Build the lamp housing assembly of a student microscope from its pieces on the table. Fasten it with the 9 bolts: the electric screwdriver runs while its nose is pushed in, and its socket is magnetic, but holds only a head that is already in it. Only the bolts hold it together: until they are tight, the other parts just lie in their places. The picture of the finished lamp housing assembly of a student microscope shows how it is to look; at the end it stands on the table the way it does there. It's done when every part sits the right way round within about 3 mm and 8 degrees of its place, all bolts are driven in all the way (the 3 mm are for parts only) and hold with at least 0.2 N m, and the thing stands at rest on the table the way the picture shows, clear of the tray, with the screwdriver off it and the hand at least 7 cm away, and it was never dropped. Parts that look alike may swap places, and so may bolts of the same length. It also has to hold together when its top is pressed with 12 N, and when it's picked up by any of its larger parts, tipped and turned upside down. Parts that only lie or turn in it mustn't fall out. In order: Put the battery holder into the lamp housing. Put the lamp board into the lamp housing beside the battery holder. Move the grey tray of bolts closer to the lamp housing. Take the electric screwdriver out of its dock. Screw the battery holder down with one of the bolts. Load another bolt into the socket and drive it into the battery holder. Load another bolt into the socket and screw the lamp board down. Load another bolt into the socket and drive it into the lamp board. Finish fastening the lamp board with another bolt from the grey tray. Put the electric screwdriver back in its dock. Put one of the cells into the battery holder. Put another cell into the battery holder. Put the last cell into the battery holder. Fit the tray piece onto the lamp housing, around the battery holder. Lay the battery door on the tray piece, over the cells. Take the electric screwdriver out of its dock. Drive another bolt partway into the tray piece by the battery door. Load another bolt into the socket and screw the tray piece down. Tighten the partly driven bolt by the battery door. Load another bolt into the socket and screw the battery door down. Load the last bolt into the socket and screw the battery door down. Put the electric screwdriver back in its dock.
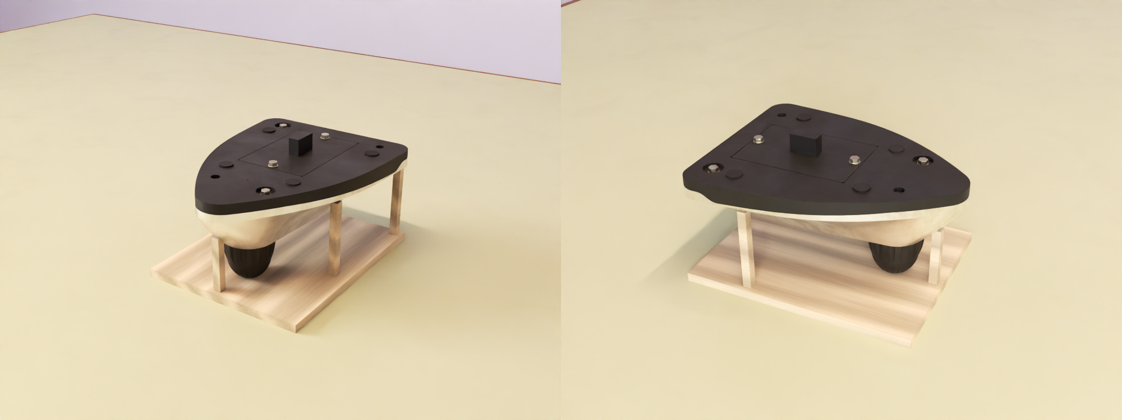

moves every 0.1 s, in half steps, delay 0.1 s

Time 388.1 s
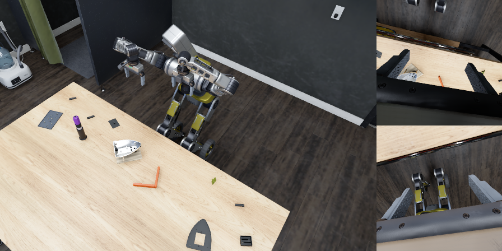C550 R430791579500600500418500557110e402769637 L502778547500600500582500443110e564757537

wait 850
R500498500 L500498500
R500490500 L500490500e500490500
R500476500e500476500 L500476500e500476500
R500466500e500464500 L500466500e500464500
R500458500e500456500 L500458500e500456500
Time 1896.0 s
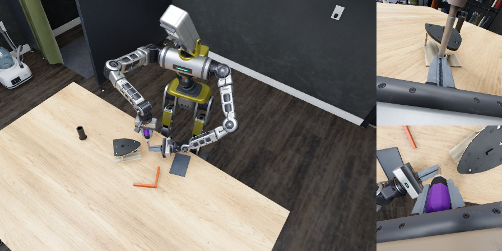C550 R455814492501600499402501518032e408745546 L455847492402518501501500600003e570801505

L498490500501500512500e499516512
L496492500501502520500
L496496500501502522500
L496494502499500520500
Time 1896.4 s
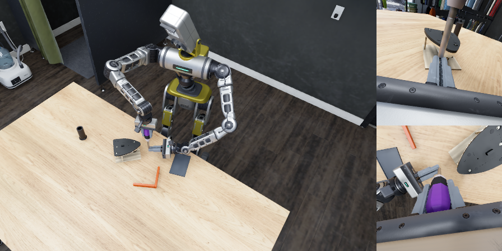C550 R455814492500600499402501518032e409745546 L455846492400509502502499600003e569803507

L498494502499498516500
hold
L500496500500500504500
R500502500
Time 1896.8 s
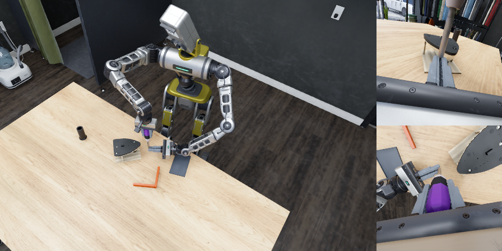C550 R455814492501600500402501517032e409745546 L454846492400501501501500600003e568807510

R500500500
hold
R500502502
hold
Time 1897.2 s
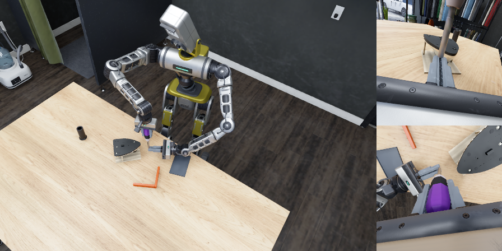C550 R455814492501600500402501518032e409745546 L454846492400500501501500600003e568807510

hold
hold
hold
hold
hold
hold
hold
R500502500
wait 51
L500498500500500502514
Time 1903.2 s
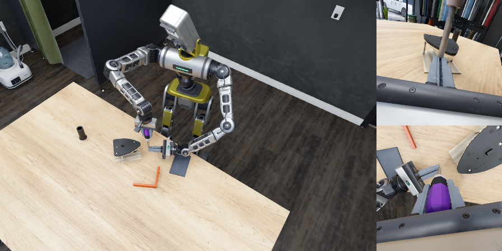C550 R455814492501600500402501518032e409745546 L454846492400500501501500600003e568807510

L500498500500500502507
hold
R500500500
R500500500
hold
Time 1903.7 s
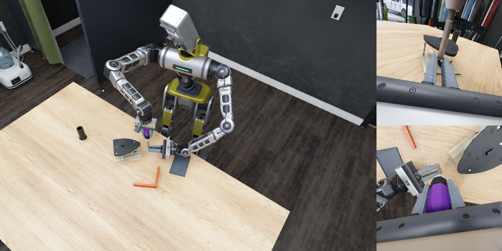C550 R455814492501600500402501518032e409745546 L454845492400499501501500600011e567807510

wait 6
R500496500
R500490500
R500484500 L504500502
R500476502 L510502502
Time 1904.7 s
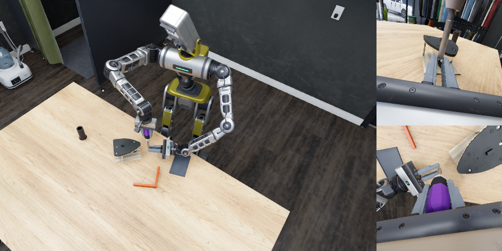C550 R455814492501600500402501518032e409745546 L454845492400499501501500600011e567807510

R494468502 L514502499500500498500
R484460503 L516496499
R468456505e483476523 L510490502500502496500
R444456510 L498476506498506492500
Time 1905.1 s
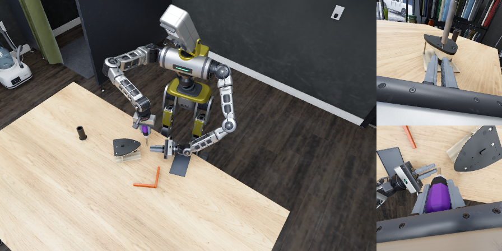C550 R452806493501600499402501517032e407742548 L457845493400500501501500600009e570807510

R426468513 L478462509495512484497
R414486514 L453454514495516474500
R414508514e462506542 L435456517495522468506
R427526515 L423470521494526462500
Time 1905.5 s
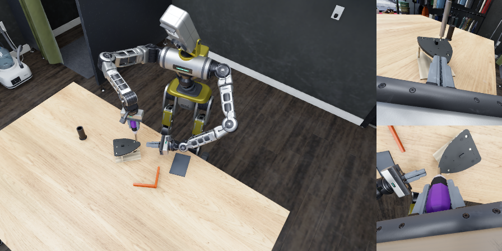C550 R436801495501600499402501518032e400740556 L450837495402515511512502599003e569798503

R446534510 L423490519492526460497
R466536507 L431508517492524462500
R482530503 L446520510493520470500
R494520500 L464526507495512480500
